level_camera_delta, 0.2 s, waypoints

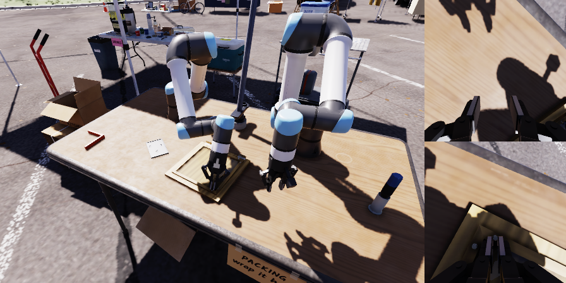R -15 726 662, -20 88 -42, -98 -16 15, 6. L 215 622 554, 0 100 0, -98 0 -19, 40. Camera 773, -2 60 80, 100 3 0

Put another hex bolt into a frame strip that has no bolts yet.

R500500500500500500506
